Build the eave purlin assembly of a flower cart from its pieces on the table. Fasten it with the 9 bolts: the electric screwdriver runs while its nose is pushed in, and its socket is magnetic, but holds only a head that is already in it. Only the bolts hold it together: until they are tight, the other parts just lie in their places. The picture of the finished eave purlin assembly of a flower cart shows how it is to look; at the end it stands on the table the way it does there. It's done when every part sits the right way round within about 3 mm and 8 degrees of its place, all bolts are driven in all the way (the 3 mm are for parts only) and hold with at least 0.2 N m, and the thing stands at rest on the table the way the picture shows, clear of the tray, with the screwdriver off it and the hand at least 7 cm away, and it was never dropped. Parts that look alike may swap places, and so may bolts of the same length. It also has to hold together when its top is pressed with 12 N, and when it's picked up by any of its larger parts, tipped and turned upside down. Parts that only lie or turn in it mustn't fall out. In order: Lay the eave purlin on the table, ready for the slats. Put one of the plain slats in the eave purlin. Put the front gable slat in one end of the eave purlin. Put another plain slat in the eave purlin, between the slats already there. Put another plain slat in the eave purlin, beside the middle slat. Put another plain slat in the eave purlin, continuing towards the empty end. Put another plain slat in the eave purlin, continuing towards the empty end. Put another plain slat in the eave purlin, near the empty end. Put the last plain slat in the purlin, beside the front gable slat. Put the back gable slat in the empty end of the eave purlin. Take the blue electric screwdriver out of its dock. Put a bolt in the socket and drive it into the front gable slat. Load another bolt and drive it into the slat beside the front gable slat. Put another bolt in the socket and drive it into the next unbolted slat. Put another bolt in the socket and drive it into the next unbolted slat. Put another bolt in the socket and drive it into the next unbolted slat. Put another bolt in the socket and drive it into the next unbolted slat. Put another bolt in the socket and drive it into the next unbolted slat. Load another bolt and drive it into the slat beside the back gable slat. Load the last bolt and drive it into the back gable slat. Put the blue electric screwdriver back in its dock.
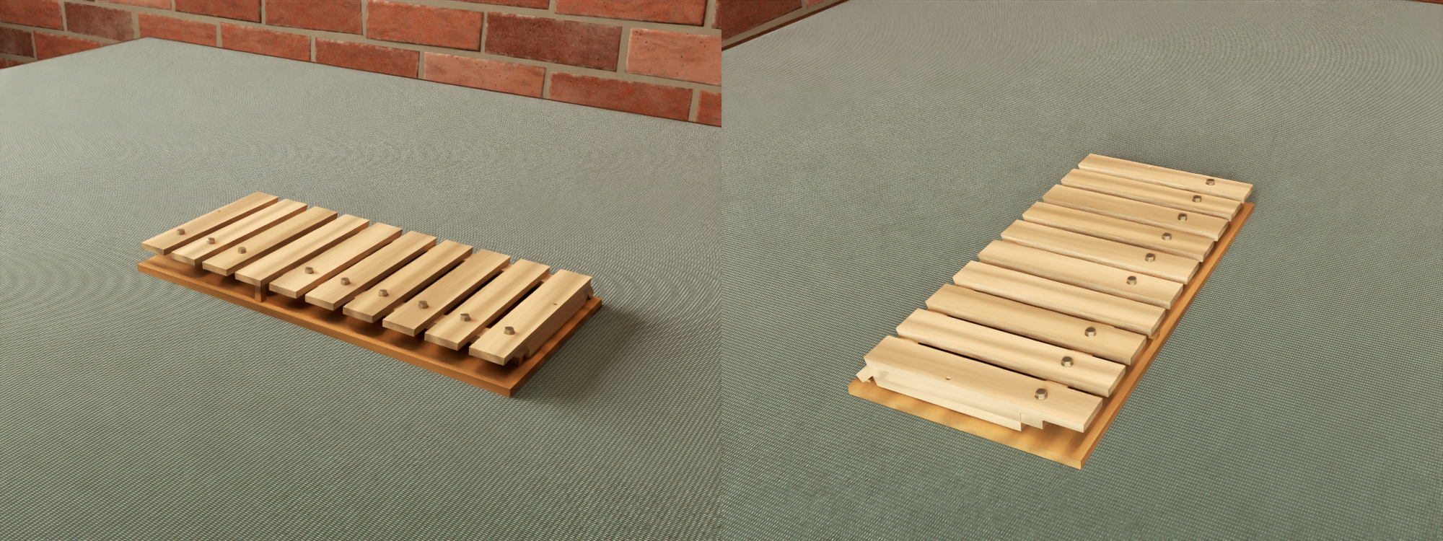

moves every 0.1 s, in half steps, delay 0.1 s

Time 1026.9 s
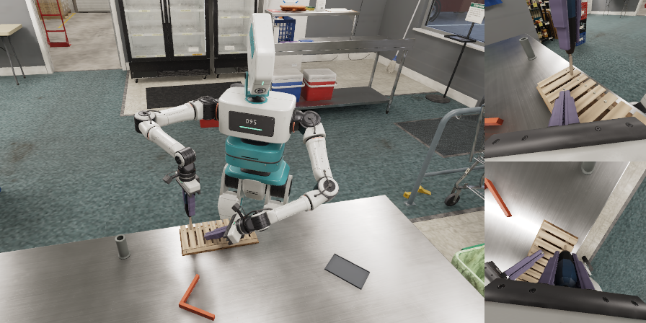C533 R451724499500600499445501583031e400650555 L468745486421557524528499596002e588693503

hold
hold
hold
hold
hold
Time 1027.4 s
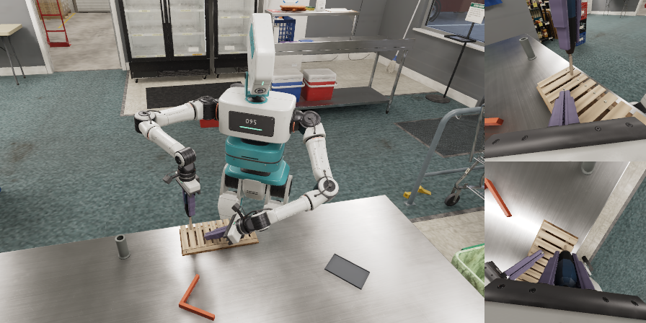C533 R451724499500600499445501583031e400650555 L468745486421557524528499596002e588693503

hold
R500506500
R500502500
R500494500
R500486500
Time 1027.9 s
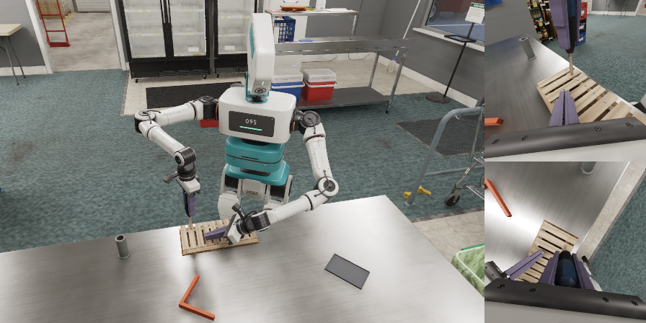C533 R451723499500600499445500583031e400650555 L468745486421557524528499596002e588693503

R502476500
R505466495
R510462483 L502502500
R518456470 L504496500
R528450455 L508484499
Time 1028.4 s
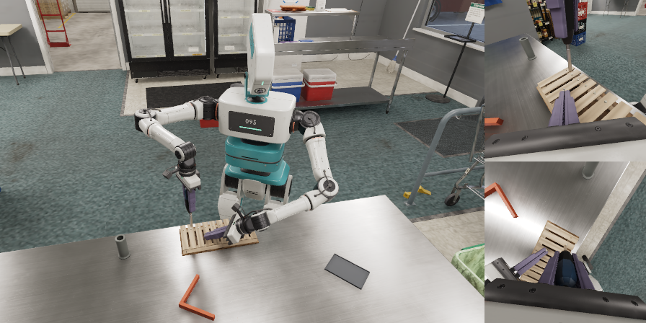C533 R452715497500600500445500583031e401647554 L468745486422557524528499596002e588693503

R538448440 L513470496500502500500
R545450429 L514462486501502506500
R547454425 L511460473504500515500
R550462423 L510468455509500525500
R547470427 L507480442512500536500
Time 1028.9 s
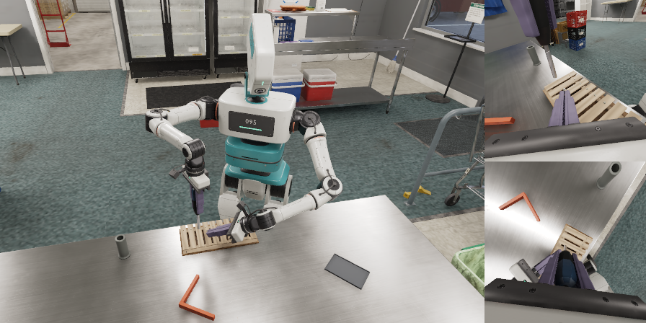C533 R463702479500600500445500583031e417641541 L471737481418551525529499596002e591692503

R537484442 L501494440511500540500
R527496457 L497504441511500538500
R518504468 L494508451510500533500
R511510479 L491510461507498525500e420502498
R505512491e508502497 L491508477502498516500
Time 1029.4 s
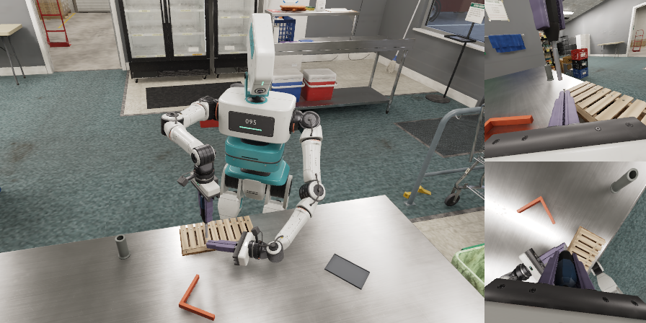C533 R472700466500600500445500583031e434640532 L471736466406518530530498595002e576700507

R500508498 L491504491e464494498
R500502502 L492502499500500500500
hold
R500498500
hold
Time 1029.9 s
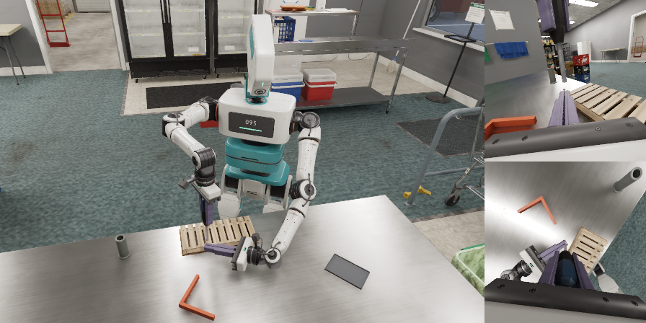C533 R472702465500600499445500583031e435641531 L470737464405513530530499595002e566699506

hold
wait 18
R498500500
R496504500
R492508499
R492512499
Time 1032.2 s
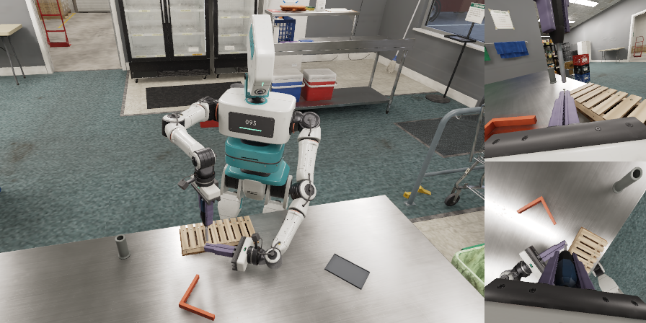C533 R472703465500600499445500583031e435641531 L470737464405513530530499595002e566699506

R494514499
R496514500
R498510500
R500508500
R500504500
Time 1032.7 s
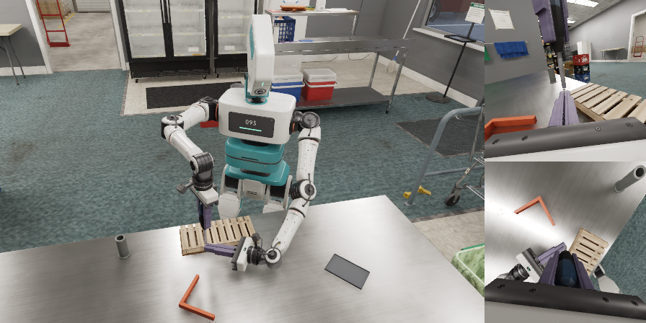C533 R470707465500600499445500583031e434643531 L470737464405513530530499595002e566699506

R500502500
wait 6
L500496500500500502500
hold
hold
hold
hold
R498502500
R498506500
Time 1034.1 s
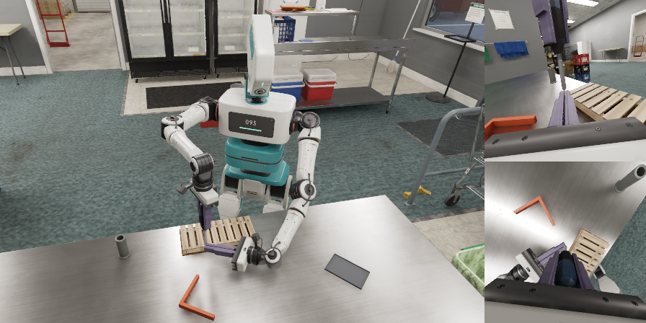C533 R470708465500600499445500583031e434644531 L470737464405513530530499595002e566699506

R500510502
R500510500
R500510500
R500512500
R500512502
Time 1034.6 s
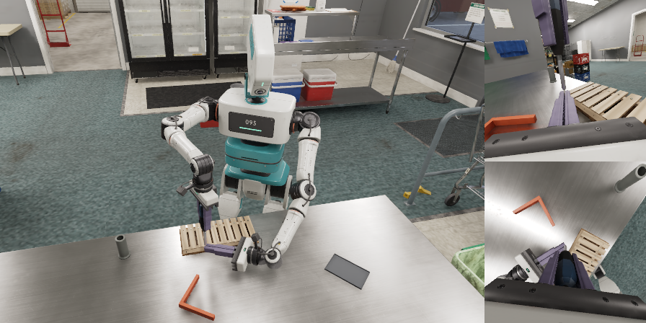C533 R470709465500600499445500583031e434644531 L470738464405514530530499595002e566699506

R500512502
R500510502
hold
R500504500
R500498502
